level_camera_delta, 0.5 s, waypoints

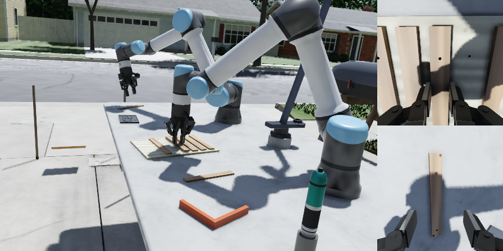R -329 353 1956, 27 94 -22, 72 -34 -61, 63. L -11 405 1259, -1 100 0, -89 0 -45, 23. Camera 443, 2 26 96, 100 -7 0

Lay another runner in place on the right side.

R500500500 L500504500500500500499
